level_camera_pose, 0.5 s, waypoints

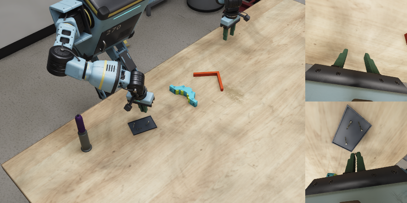R -84 1190 1154, 10 97 21, -93 2 36, 6. L 364 1149 1648, 0 100 0, -70 0 -71, 50. Base. Camera 1251, -3 70 71, 100 4 0
R479798538510597521407502536006 L591787662500600500430500429050 B500500500

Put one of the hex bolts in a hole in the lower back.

R496793556506598484402503479000
